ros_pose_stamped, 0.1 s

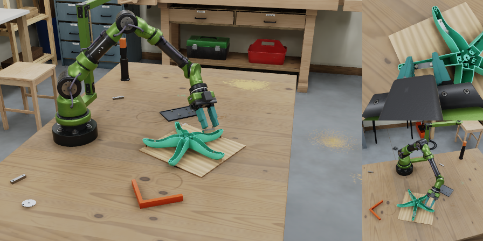R 511 82 75, 43 -52 -73, -67 -73 12, 39. Camera 789 -1380 809, -23 87 -44, 97 25 -1
pose: {position: {x: 0.5112, y: 0.0822, z: 0.0747}, orientation: {x: 0.875, y: -0.319, z: 0.314, w: 0.184}}
gripper: {position: 0.0388}

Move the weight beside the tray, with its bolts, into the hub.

pose: {position: {x: 0.5151, y: 0.0789, z: 0.0650}, orientation: {x: 0.875, y: -0.319, z: 0.314, w: 0.184}}
gripper: {position: 0.0353}
